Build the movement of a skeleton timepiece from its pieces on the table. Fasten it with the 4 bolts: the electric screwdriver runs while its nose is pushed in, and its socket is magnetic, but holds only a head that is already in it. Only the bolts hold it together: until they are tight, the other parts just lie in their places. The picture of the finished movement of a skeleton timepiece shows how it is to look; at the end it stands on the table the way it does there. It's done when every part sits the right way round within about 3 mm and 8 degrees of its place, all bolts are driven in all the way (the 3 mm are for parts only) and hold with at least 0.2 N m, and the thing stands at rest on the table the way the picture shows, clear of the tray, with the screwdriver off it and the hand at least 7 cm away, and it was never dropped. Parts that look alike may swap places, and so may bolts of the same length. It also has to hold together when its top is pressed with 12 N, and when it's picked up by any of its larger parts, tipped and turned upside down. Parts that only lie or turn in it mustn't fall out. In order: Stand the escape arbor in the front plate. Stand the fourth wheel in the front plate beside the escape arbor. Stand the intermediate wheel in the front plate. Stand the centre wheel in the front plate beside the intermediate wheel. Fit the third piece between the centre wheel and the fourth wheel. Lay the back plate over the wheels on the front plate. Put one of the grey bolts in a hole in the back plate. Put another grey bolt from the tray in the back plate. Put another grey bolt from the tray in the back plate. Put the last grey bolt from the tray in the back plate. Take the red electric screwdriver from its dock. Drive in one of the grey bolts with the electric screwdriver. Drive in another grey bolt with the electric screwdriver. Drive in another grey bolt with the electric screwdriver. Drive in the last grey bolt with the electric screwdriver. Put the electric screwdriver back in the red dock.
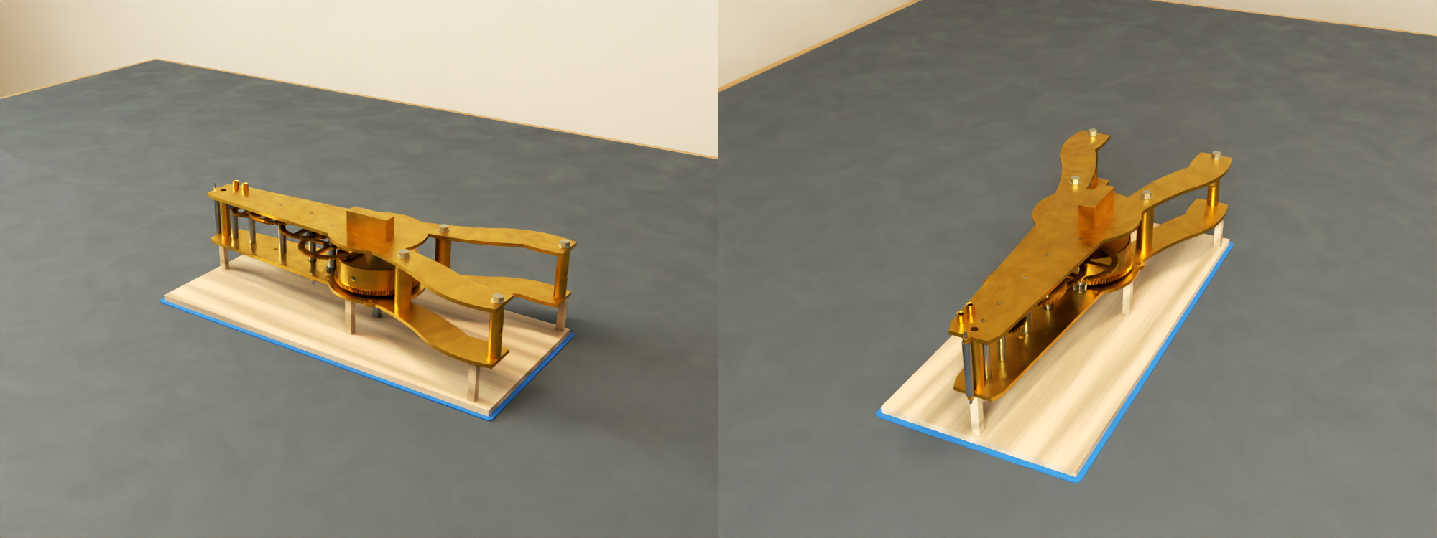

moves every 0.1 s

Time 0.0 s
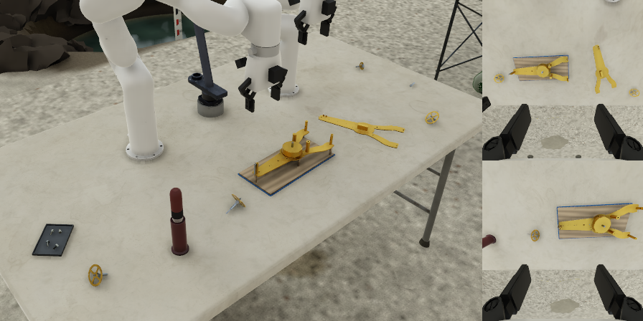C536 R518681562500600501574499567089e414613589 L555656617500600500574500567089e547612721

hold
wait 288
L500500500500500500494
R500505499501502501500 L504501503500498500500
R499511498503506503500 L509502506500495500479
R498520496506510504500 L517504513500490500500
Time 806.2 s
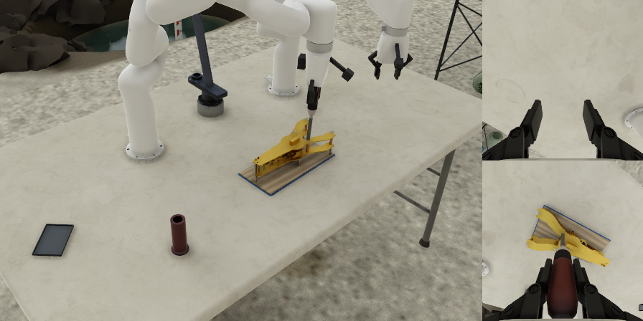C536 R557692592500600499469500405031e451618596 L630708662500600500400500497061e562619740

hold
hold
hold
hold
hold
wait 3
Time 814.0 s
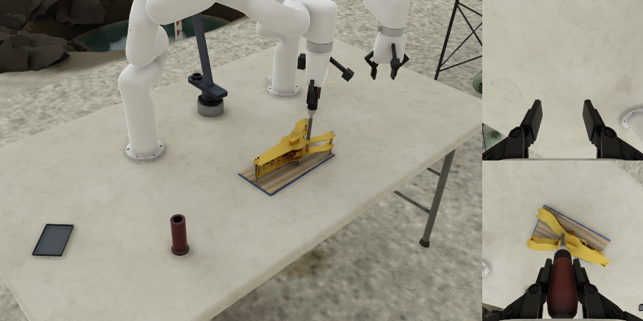C536 R557692592500600500469500405031e451618596 L625709663500600499400500495061e560620743

L460506507500496500500
L455507507500496500500
L452507505500495500500
L449507504500493500500
L450506499501491501500e489512518
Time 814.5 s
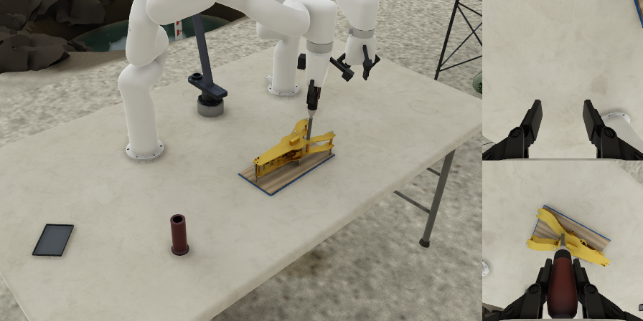C536 R557692592500600500469500405031e451618596 L601712666501600499401501486061e550627758

L451505492501488501500
L450503484500484501500
L454501480500482501500
L456499478500482501500e505492490
L453500477500481501500
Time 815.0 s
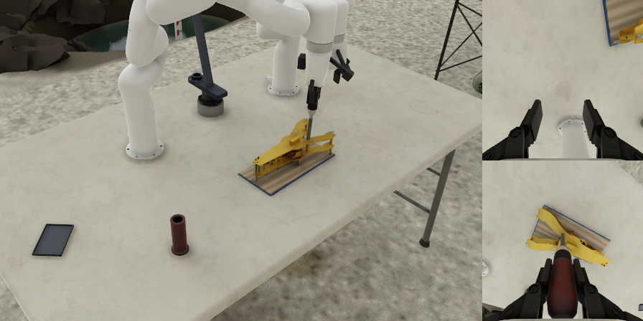C536 R557692592500600499469500405031e451618596 L575713657501600500409501458061e549627758

L453500476499480501500
L452500475499481501500
L455502474498482500500
L460504475496483498500e501487476
L466508473493486494500
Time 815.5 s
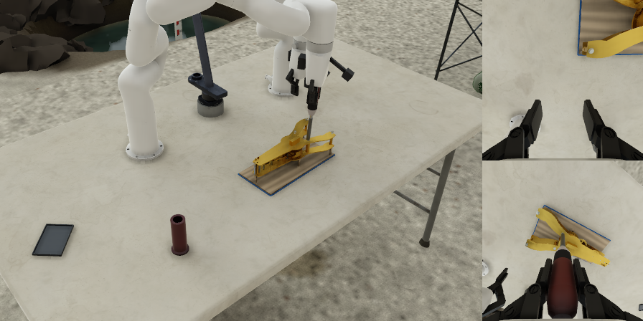C536 R557692592500600500469500405031e451618596 L551715644504600499430502429061e550620746

L475510471489490490500
L482513472488494488500
L488513474487496486500
L492513476486498485500
L493513478486499485500
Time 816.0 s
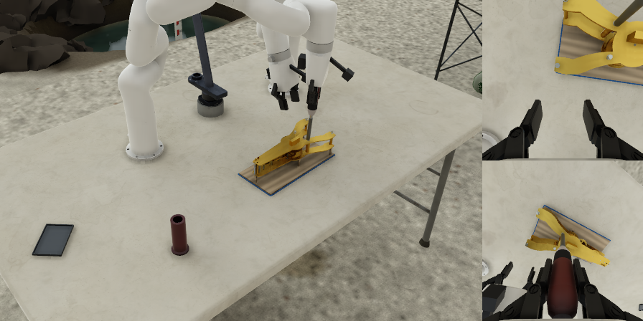C536 R557692592500600500469500405031e451618596 L543721630529594480440502420061e542614733

L494514478487499485500
L493514476488499484500
L492514477488499484500
L491514477488499484500
L491514477488499484500
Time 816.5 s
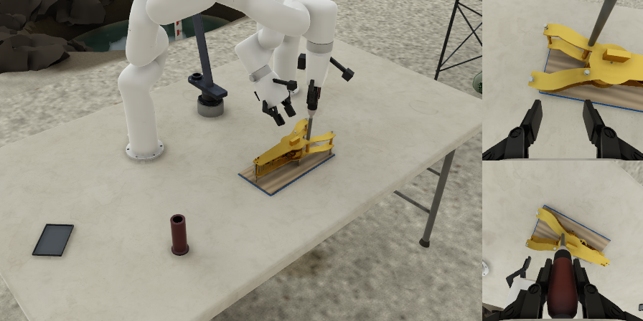C536 R557692592500600499469500405031e451618596 L539729619555575464443502418061e536612710

L491512476487499484500
L491512477488499484500
L492511479489499486500e500520441
L493508483491499489500
L496505489494499491500
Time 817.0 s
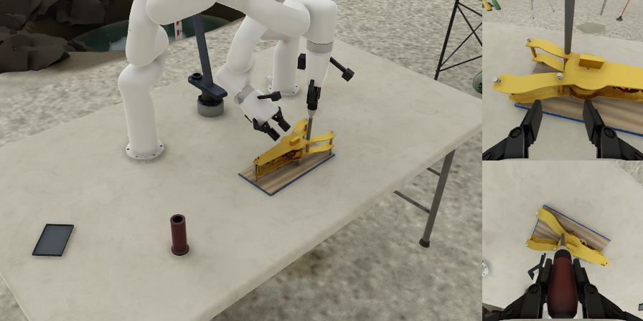C536 R557692592500600499469499405031e451618596 L536736608572551453446500416061e539619680

L498502493497500494500
hold
hold
hold
hold
hold
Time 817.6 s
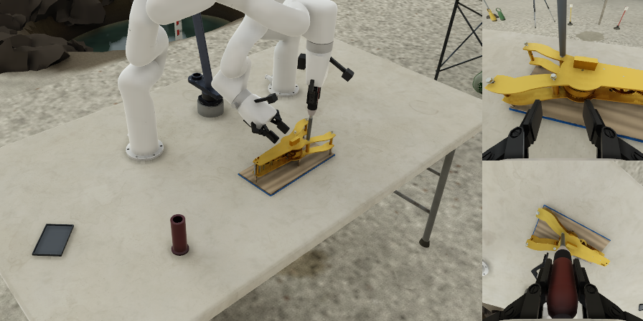C536 R557692592500600500469500405031e451618596 L535736606575546452446501416061e538621676

hold
hold
hold
hold
hold
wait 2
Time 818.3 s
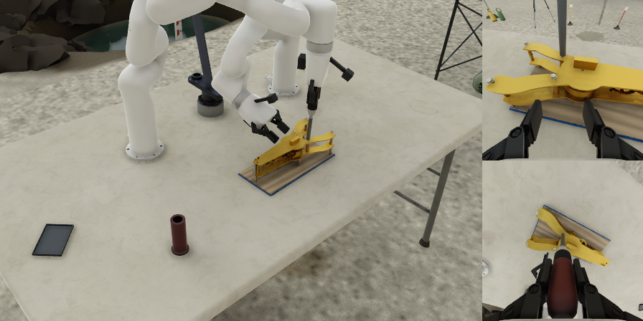C536 R557692592500600499469500405031e451618596 L535736606575546452446501416061e538621676

hold
hold
hold
hold
hold
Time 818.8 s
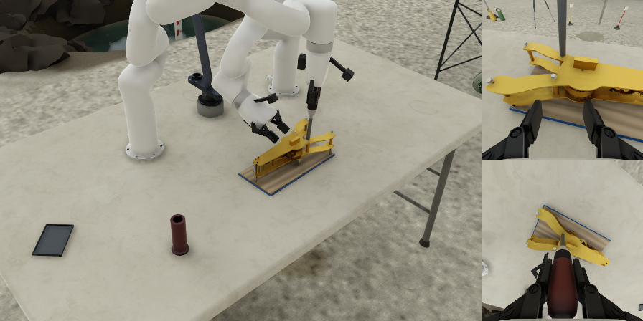C536 R557692592500600499469500405031e451618596 L535736606575546452446501416061e538621676

hold
hold
hold
hold
hold
hold
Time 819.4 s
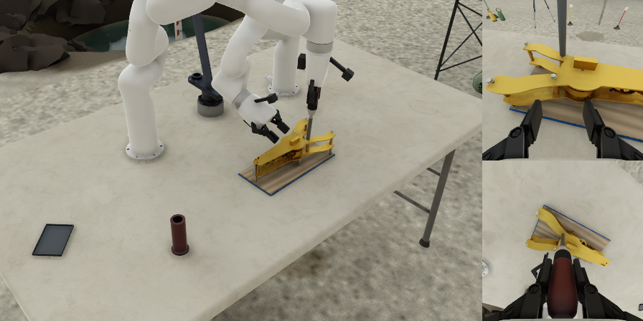C536 R557692592500600499469500405031e451618596 L535736606575546452446501416061e538621676

hold
hold
hold
hold
hold
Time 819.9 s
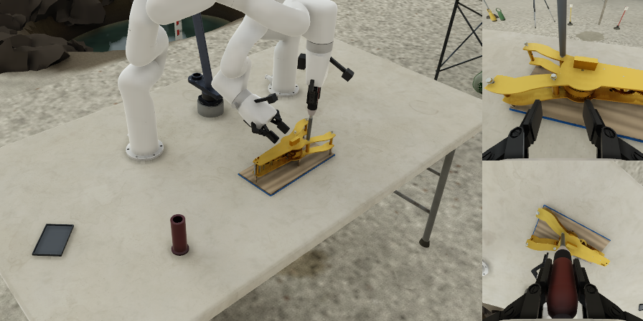C536 R557692592500600499469500405031e451618596 L535736606575546452446501416061e538621676

hold
hold
hold
hold
hold
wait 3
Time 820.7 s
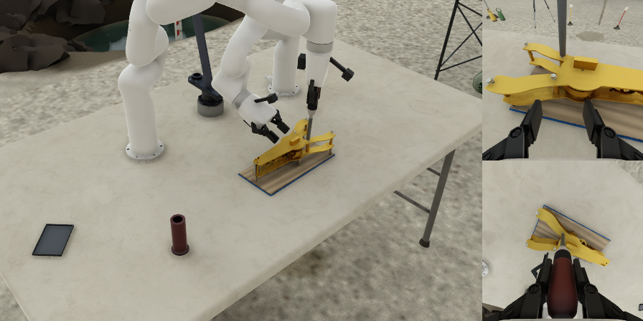C536 R557692592500600499469500405031e451618596 L535736606575546452446501416061e538621676

R500499500
R500497500
R500495500
R500493500
R500494500
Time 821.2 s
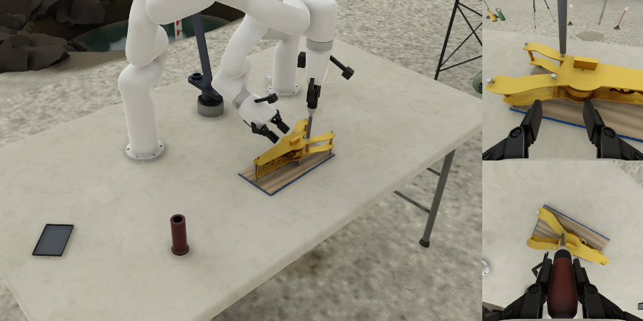C536 R557690592500600500469500405031e451618596 L535736606575546452446501416061e538621676

hold
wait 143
R500500500
R500501501
R500503501500500499500
R500503501
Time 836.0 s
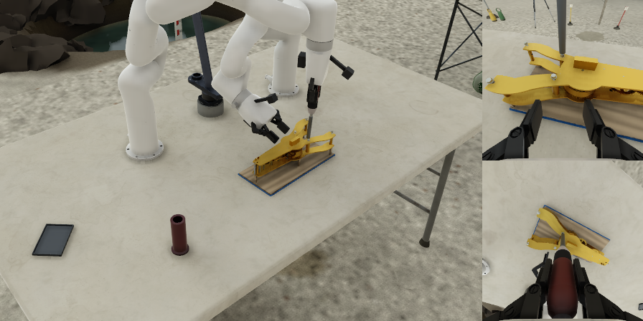C536 R557691593501600500469500405031e450618597 L535736606575546452446501416061e538621676

R500501500499500499500
hold
hold
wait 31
R501500500
hold
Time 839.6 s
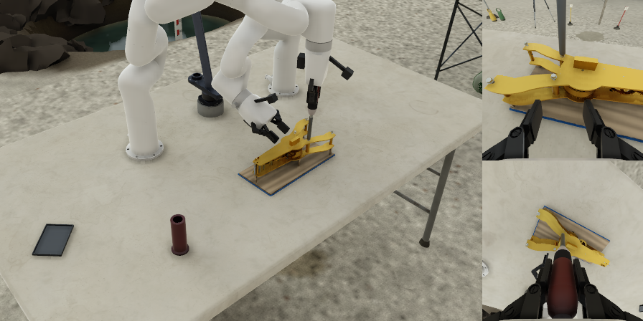C536 R557692593501600499469499405031e450618597 L535736606575546452446501416061e538621676

hold
hold
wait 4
R500502499
R500505499
R500507500
